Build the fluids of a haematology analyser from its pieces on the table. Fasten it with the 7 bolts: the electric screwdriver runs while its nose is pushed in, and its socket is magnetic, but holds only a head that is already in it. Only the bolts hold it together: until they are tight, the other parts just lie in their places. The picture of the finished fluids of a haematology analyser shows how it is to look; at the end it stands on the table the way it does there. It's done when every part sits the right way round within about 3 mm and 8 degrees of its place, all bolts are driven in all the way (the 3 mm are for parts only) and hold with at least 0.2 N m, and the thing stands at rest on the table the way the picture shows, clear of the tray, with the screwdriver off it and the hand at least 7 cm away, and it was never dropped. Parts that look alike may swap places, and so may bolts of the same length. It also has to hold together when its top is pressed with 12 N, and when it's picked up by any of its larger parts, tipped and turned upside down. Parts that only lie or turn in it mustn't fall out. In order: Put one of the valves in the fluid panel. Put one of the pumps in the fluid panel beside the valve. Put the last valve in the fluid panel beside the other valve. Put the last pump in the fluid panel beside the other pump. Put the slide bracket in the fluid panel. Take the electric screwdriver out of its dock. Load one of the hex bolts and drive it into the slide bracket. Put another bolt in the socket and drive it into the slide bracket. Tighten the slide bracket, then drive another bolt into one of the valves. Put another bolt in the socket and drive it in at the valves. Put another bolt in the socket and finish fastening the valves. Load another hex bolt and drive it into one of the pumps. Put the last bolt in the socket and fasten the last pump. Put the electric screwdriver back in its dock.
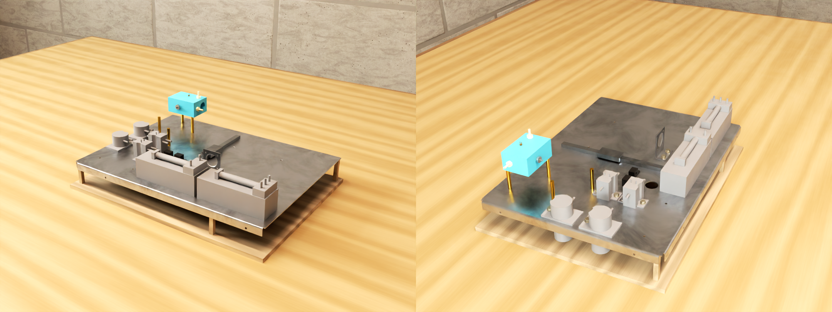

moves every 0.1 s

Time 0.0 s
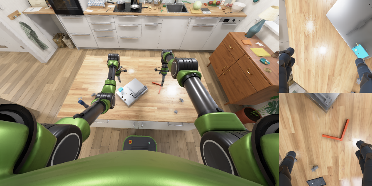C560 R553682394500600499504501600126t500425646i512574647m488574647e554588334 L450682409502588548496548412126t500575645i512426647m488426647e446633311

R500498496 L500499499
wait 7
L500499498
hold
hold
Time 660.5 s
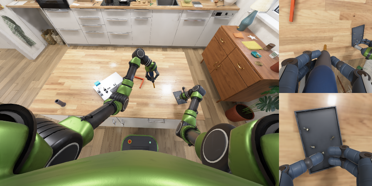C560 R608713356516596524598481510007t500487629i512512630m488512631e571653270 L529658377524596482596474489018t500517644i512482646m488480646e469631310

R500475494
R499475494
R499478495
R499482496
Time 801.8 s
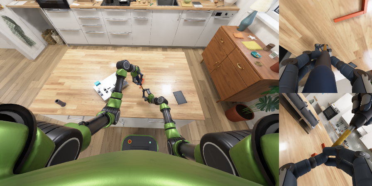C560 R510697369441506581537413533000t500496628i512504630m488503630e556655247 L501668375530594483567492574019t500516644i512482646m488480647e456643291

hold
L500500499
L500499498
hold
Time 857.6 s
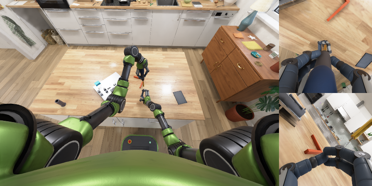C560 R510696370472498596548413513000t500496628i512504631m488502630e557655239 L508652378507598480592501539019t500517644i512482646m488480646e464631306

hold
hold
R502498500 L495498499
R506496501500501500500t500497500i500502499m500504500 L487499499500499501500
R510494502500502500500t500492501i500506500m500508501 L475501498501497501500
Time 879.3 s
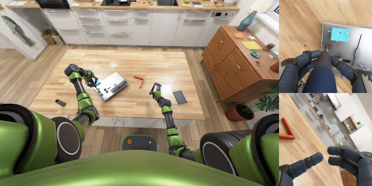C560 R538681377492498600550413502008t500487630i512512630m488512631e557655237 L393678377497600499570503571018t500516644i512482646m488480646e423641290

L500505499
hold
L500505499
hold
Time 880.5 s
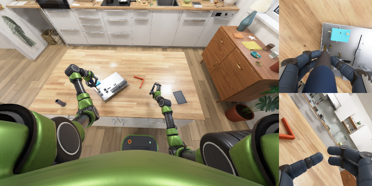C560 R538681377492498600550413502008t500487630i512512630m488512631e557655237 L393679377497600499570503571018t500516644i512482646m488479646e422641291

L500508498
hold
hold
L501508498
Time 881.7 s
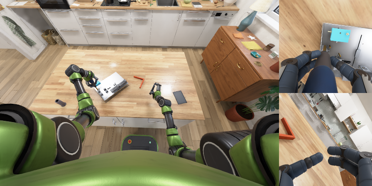C560 R538684380492498600550413502008t500487630i512512630m488512631e556658240 L393682381497600500570503571018t500516644i512482646m488479646e422643294

L500507498
L500501498
L500495499
L500490499
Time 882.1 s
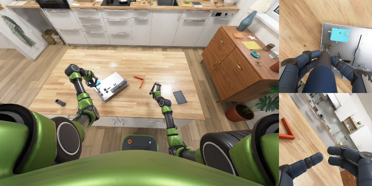C560 R538681377492498600550413502008t500487630i512512630m488512631e557655237 L393678377497600499570503571018t500516644i512482646m488479646e423641291

L500488498
L500488498i500523490m500527489
L500488499
L501493499
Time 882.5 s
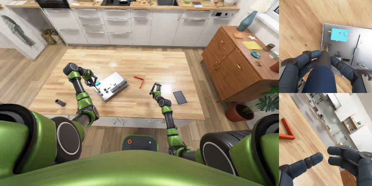C560 R538681377492498600550413502008t500487630i512512630m488512631e557655236 L393676377497600499570503571019t500516644i512482646m488479647e423640290

hold
hold
hold
hold
hold
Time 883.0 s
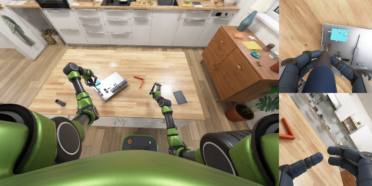C560 R538681377492498600550413502008t500487630i512512630m488512631e557655236 L393675377497600499570503571019t500516644i512482646m488479647e423640291

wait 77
Lm500528488
hold
hold
hold
hold
hold
hold
hold
hold
hold
hold
hold
hold
hold
hold
hold
hold
Lt500472486
hold
hold
hold
hold
hold
hold
hold
hold
hold
hold
hold
hold
hold
hold
hold
hold
hold
hold
hold
hold
hold
hold
hold
hold
hold
L501494499
L501488499
L501480499
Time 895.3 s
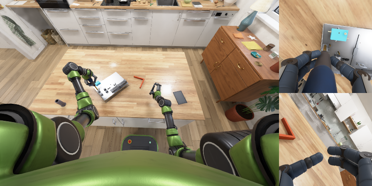C560 R538681377492498600550413502008t500487630i512512630m488512631e557655236 L393674377497600499570503571019t500516644i512482646m488479647e422640291

L501473499
L494468496500496500500
L481465491500489500500
L465465485500482500500
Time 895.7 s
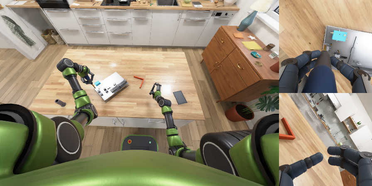C560 R538681377492498600550413502008t500487630i512512630m488512631e557655236 L390663375497600499565503576019t500516644i512482646m488479647e420639292

L453470480500478500500
L445476476499476500500
L441480475500475501500
L440483474500475501500
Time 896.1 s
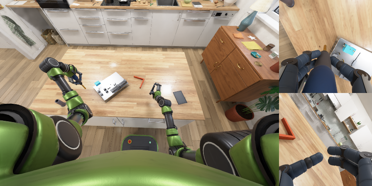C560 R538681377492498600550413502008t500487630i512512630m488512631e557655236 L371656368498600498541503591019t500516644i512482646m488479647e413637291

L440486473500475501500
L440489472500475500500
L440492472500475501500
L440494473500475501500
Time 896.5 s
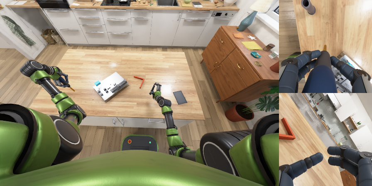C560 R538681377492498600550413502008t500487630i512512630m488512631e557655236 L349653359498600497512503599019t500516644i512482646m488479647e405634288

L440496473500475501500
L440497474500475501500
L440499474500475501500
L441502474500475501500
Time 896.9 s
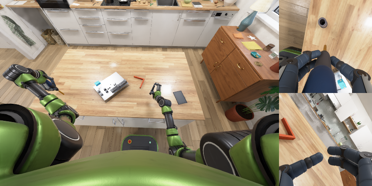C560 R538681377492498600550413502008t500487630i512512630m488512631e558655236 L328653350499600497482503598019t500516644i512482646m488479647e397630286

L444505475500476501500
L452508478500479501500
L461511482500482501500
L472515486500486501500
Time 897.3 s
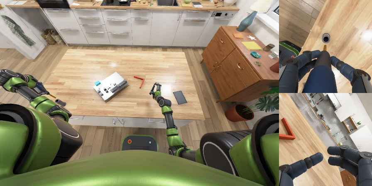C560 R538681377492498600550413502008t500487630i512512630m488512631e558655236 L312657343500600496458503591019t500516644i512482646m488479647e390625284

L484517491500490501500
L493518495500494501500
L499517498
L501514499
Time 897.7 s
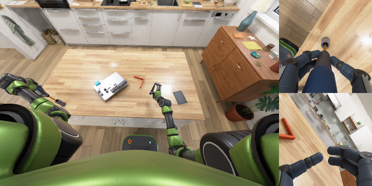C560 R538681377492498600550413502008t500487630i512512630m488512631e558655236 L309663342500600496451503587019t500516644i512482646m488479647e389625283

hold
hold
L501498499
hold
Li500522491
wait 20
L501498499
L501499499
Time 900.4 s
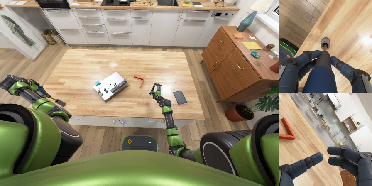C560 R538681377492498600550413502008t500487630i512512630m488512631e558655236 L309665342500600496452503587019t500516644i512482646m488479647e389626283

L501504499
L502511499
L502518499
L501523499
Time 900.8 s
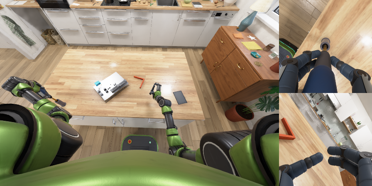C560 R538681377492498600550413502008t500487630i512512630m488512631e558655236 L309670342500600496452503587019t500516644i512482646m488479647e390626282

L501526499
L501527498
L502525498
L502523498
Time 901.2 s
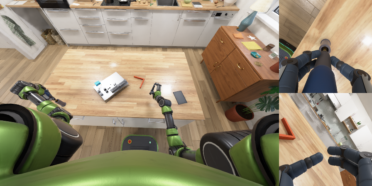C560 R538681377492498600550413502008t500487630i512512630m488512631e558655236 L309680342500600496452503587018t500516644i512482646m488479647e391627282

L502519499
L501516499
L501512499
L501510499
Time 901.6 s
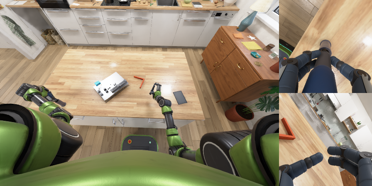C560 R538681377492498600550413502008t500487630i512512630m488512631e558655236 L309686342500600496452503587018t500516644i512482646m488479647e391628282

L501506499
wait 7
L501498499t500480491i500516494m500520492
Lt500494498i500505499m500506499
Lt500501500i500499500m500499500
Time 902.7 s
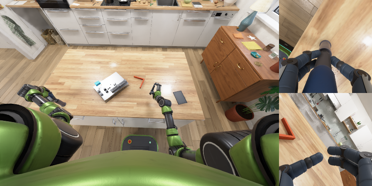C560 R538681377492498600550413502008t500487630i512512630m488512631e558655236 L309688342500600496452503587020t500517645i512481646m488479647e391628282

Lt500502500i500498500m500498500
Lt500503500i500497500m500497500
Lt500505500i500496500m500496500
Lt500515500i500486499m500487499
Lt500516501i500484500m500487500
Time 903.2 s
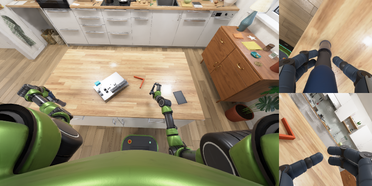C560 R538681377492498600550413502008t500487630i512512630m488512631e558655237 L309688342500600496452503587038t500527645i512473646m488470647e391628282

Li500488500m500491500
Lm500496500
hold
Lt500501500
L501496499
L501486498
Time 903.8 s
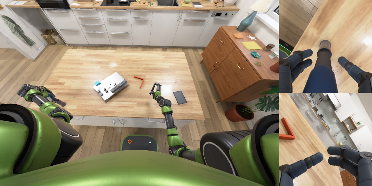C560 R538681377492498600550413502008t500487630i512512630m488512631e558655237 L309688342500600496452503587055t500536646i512464646m488464647e391628282

L501474498
L501463499
L501456499
L501453499
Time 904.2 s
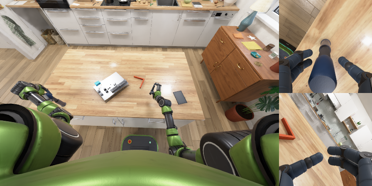C560 R538681377492498600550413502008t500487630i512512630m488512631e558655236 L309677342499600496452503587055t500537646i512464646m488464647e391628282

L501454499
L500458499
L501463500
L501469499
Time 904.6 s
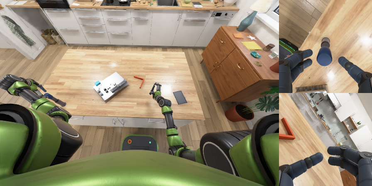C560 R538681377492498600550413502008t500487630i512512630m488512631e557655237 L308663342499600496451503587055t500537646i512464646m488464647e389625283

L501475499
L501484499
hold
hold
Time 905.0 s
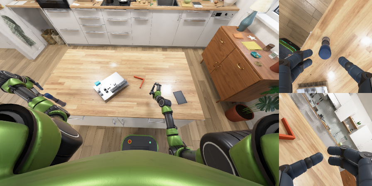C560 R538681377492498600550413502008t500487630i512512630m488512631e557655237 L309657342500600496452503587055t500537646i512464646m488464647e388624284

hold
hold
hold
hold
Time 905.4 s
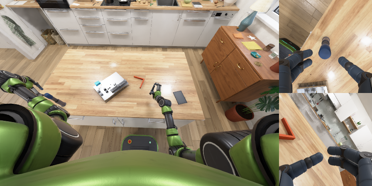C560 R538681377492498600550413502008t500487630i512512630m488512631e558655236 L309657342500600496452503587055t500537646i512464646m488464647e388624284

hold
hold
hold
hold
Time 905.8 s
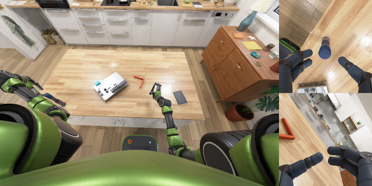C560 R538681377492498600550413502008t500487630i512512630m488512631e558655236 L309657342500600496452503587055t500537646i512464646m488464647e388624284

done
